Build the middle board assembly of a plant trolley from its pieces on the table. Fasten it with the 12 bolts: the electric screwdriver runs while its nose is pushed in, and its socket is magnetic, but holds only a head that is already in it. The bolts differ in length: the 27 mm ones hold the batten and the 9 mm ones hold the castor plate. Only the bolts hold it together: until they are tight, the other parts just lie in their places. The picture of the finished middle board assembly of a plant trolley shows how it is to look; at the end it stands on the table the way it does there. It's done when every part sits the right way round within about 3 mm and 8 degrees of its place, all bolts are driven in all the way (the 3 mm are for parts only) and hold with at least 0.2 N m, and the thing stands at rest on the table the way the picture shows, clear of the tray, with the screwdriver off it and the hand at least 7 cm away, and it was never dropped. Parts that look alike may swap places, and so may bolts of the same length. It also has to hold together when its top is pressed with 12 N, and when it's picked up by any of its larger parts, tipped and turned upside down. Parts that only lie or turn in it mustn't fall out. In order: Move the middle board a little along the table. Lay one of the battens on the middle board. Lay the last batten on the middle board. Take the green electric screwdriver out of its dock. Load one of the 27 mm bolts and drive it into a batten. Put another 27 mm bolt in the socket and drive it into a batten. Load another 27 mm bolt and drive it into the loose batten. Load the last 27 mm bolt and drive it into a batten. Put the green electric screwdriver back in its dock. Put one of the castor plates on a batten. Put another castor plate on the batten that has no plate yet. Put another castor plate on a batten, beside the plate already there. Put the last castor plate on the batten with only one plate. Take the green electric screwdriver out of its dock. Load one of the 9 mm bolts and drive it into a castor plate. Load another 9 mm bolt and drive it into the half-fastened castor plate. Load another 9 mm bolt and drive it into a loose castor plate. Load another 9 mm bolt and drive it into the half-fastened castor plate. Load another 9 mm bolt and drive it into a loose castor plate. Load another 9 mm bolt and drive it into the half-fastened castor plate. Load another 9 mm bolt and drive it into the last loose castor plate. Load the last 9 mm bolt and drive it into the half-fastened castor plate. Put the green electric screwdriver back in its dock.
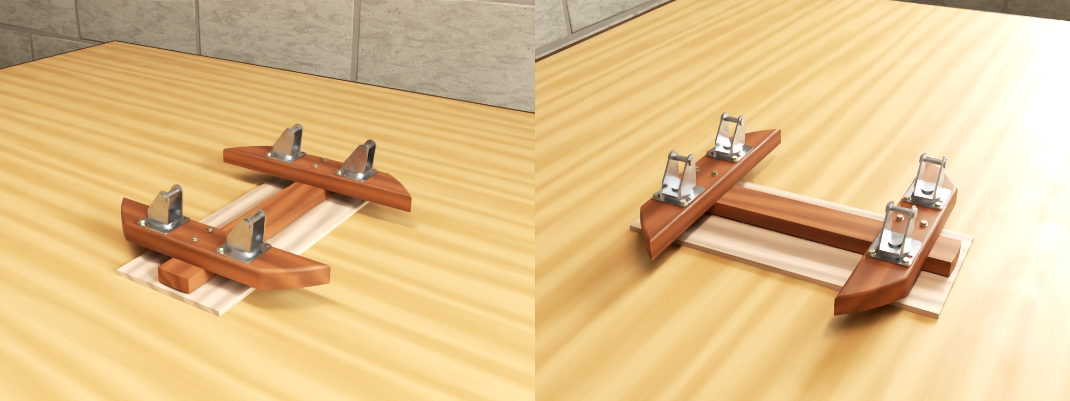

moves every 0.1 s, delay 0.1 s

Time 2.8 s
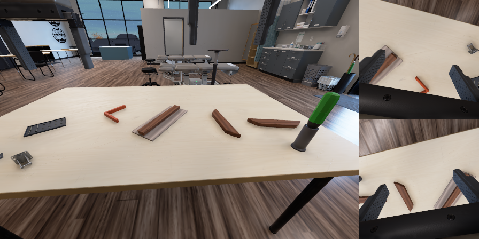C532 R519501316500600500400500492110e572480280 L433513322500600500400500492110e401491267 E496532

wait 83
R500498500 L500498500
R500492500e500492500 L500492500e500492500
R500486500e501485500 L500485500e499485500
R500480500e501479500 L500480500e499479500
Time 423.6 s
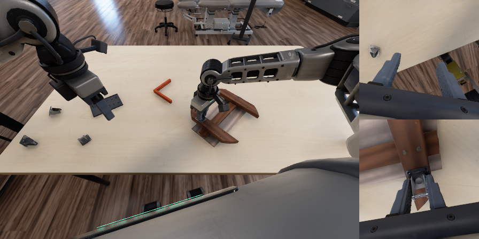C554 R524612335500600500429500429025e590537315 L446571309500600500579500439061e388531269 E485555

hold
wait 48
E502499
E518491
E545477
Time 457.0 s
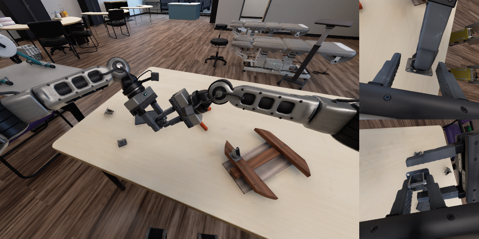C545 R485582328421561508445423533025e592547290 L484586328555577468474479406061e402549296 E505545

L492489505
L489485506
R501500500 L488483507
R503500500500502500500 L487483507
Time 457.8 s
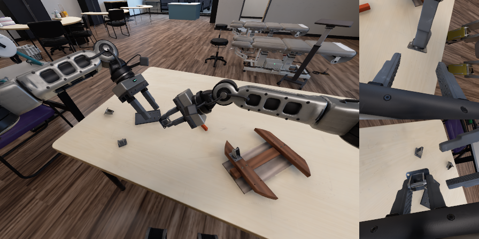C545 R491583329423563514447426543025e598545287 L477575333555577468474479406061e401544296 E505545

R549509507487524496500
R552509507486526495500
R554509507486528496500
R554510507486528496500
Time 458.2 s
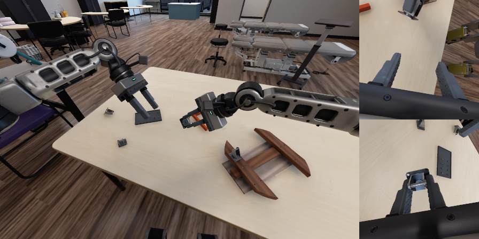C545 R512587332435571527465440572025e610541277 L477575333555577468474479406061e401544296 E505545

R554510506486527495500e518489480
R554510506486527495500
R554510506486527496500
R555510505486527496500
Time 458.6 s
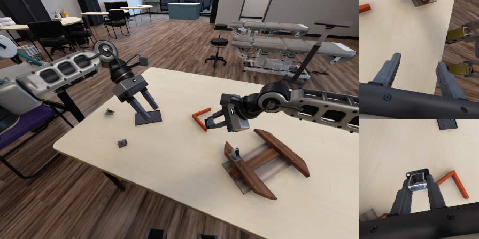C545 R536592335453581535497459591025e617539269 L477576333556577468474479406061e401545295 E505545

R556508505486528495500
R555508504486528495500
R555509504486527495500
R555509504486527496500e503494496
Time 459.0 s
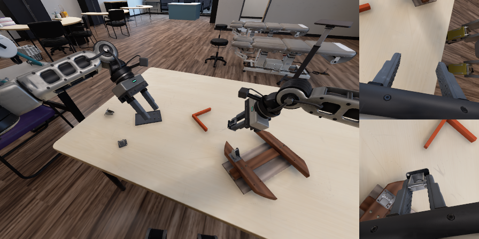C545 R560596337472591532533478592025e620537263 L477576333555577468474479406061e401545295 E505545

R555509504486527496500
R554509503486527495500
R554509502486527495500
R553509502486527495500
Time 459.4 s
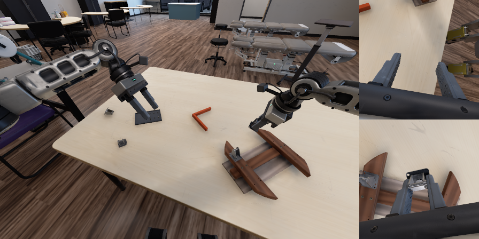C545 R584599338489598519567493574025e621535264 L477575333555577468474479406061e401544295 E505545

R548510502487524496500
R541513501489521496500 L500500500
R530517501493515497500
R520520501496510498500
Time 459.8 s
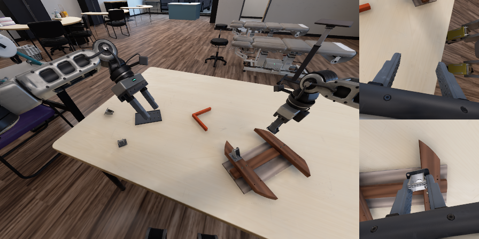C545 R603604339499600503588500547025e618536268 L477576333555577468474479406061e401544295 E505545

R510521501498505499500
R503520500
R500516500
R500510500
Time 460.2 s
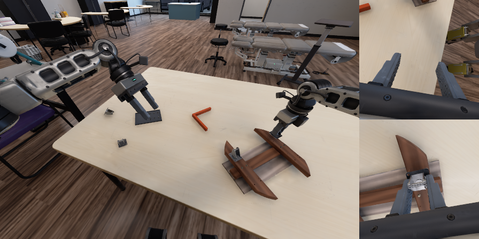C545 R607612339500600500591500542025e616539269 L477575333555577468474479406061e401544295 E505545

R500504500500500500500
R500501500
hold
hold
hold
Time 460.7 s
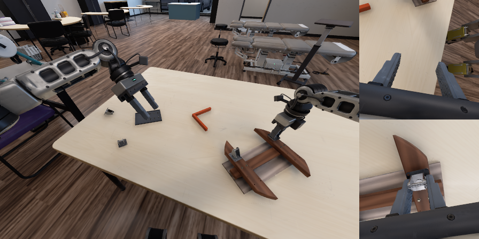C545 R607615339500600500591500542025e616540270 L477575333555577468474479406061e401544295 E505545

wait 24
R500501500
R500502500
R499503500
R499503499
R500503499
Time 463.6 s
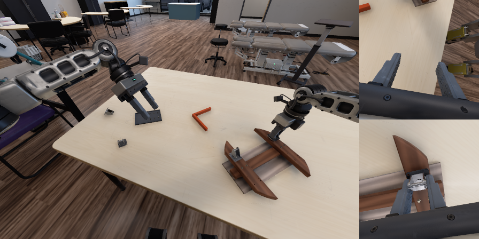C545 R607616339500600500591500542025e616541270 L477575333555577468474479406061e401544296 E505545

R500502500
R500501501
hold
R500500500
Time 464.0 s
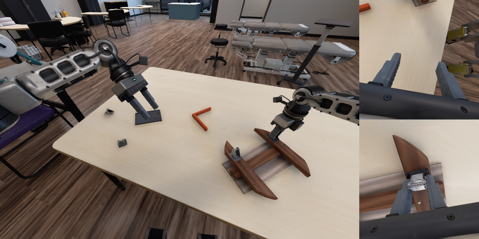C545 R607617339500600500591500542025e616541270 L477575333555577468474479406061e401544296 E505545

R499501499
R500501499
hold
R501501500
R500501500
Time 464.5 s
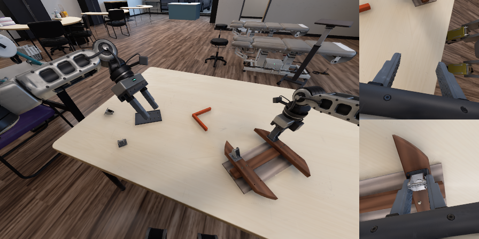C545 R607617339500600500591500542025e616541270 L477575333555577468474479406061e401544296 E505545

hold
hold
hold
hold
hold
hold
hold
hold
hold
R500501500
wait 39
R500501500500500500516
hold
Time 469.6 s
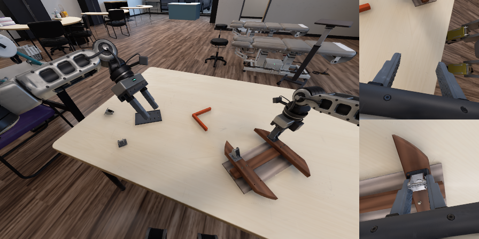C545 R607618339500600500591500542039e616541270 L477575333555577468474479406061e401544296 E505545

hold
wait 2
R500498500
R500494500
R500488500e502491500
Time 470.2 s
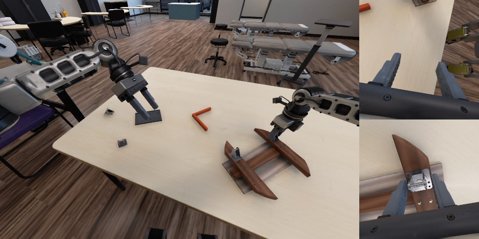C545 R607617339500600500591500542041e616541270 L477575333555577468474479406061e401544296 E505545

R500482500 Le499497500
R500476501
R500471501
R500471500
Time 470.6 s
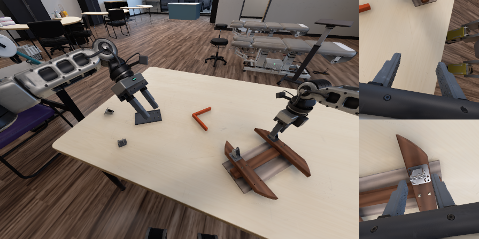C545 R607610339500600501591500542041e617537269 L477575333555577468474479406061e400543296 E505545

R500473500
R500479500
R500485500
R500491500
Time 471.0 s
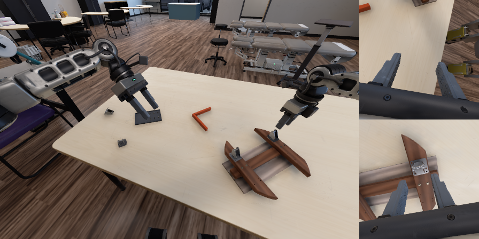C545 R607599339500600501591500542041e618533268 L477575333555577468474479406061e400543296 E505545

hold
hold
hold
hold
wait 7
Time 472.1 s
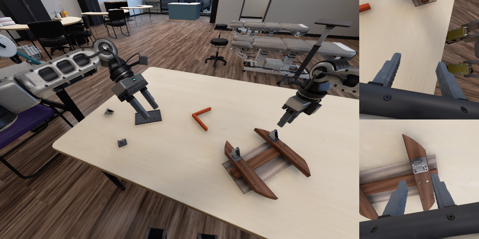C545 R607596339500600500591500542041e618532268 L477575333555577468474479406061e400544296 E505545

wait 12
R499500501 L499500499 B498500506
R494500506500499500500 L494500498500498500500 B495500517
R485499512500497500500 L486500497500496500500 B491500530
R478499517500495500500 L479500496500495500500 B488500543
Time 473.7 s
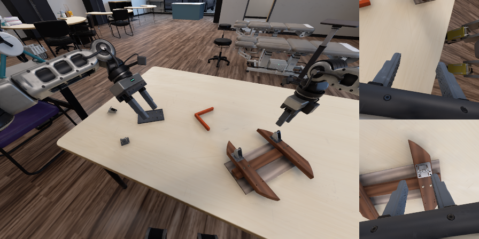C545 R604596341499600500590500544041e617532269 L474575331556577470477479405061e399543295 E505545

R476500518500494499500 L478499495500495500500 B485499554
R476500517500495499500 L480499495500495499500 B483499563
R479499515500495500500 L483500494500495499500 B481499569
R483499512500496500500 L485500495500496500500 B479499573
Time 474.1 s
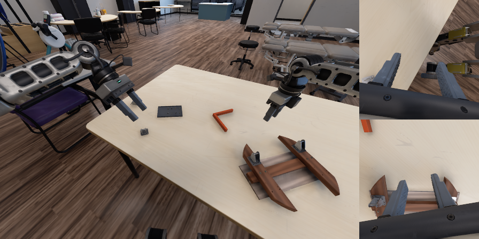C545 R593594349500600500585500553041e613530277 L465573327559577476487479403061e394540286 E505545

R487500509501497500500 L489500496 B479498576
R492500506 L494500497500499500500 B479498576
L498500499 B480498573
R501500499 L501500501 B481499568
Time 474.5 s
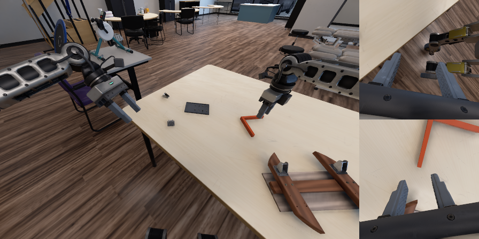C545 R581595357500600500582500558041e601532287 L454574326561577479492479402061e383542276 E505545

R507500495500501500500 L505500502500501500500 B483499561
R512500492500503500500 L510500503500503501500 B486499551
R517500489500504500500 L515500504500504501500 B489500540
R521501486500504500500 L518500505500504500500 B492500528
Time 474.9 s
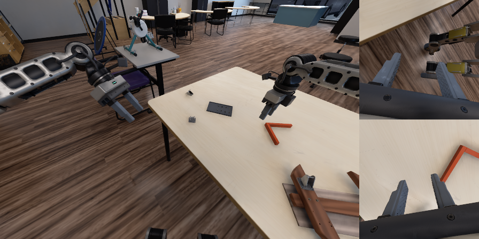C545 R590596350500600500585500553041e607533281 L462575327559577476487479403061e389543282 E505545

R524500483500505500500 L520500506499505500500 B496500515
R524500482500505500500 L521500506500505500500 B502500509
R517501487500504501500 L516500504500504500500 B514500515
R501501499500500500500 L501501501500500500500 B528501531
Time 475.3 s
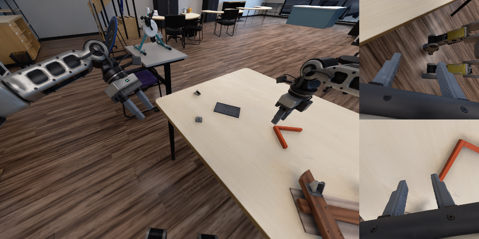C545 R599599342500600501589500545041e612536272 L469578331557577470478479405061e393547292 E505545

R485501514499496500500 L486502499500497500500 B541502547
R475501522499494500500 L478502497500494500500 B551503559
R475500520500495500500 L480501495499494500500 B557503566
R482500515500496499500 L485500495499496500500 B560503569
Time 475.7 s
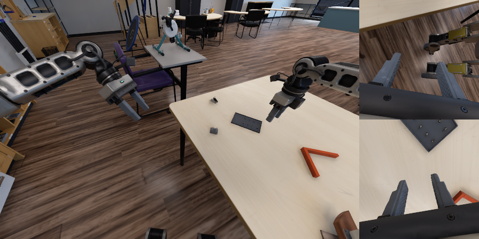C545 R593598360499600500584500554041e611535291 L465577335559577477489479403061e392545289 E505545

R490500509 L491500497500498500500 B558503567
R497500502500499500500 L497500499 B552503560
R505499494500501500500 L504499500500501500500 B542503549
R513499487501503500500 L511499502500503500500 B530502535
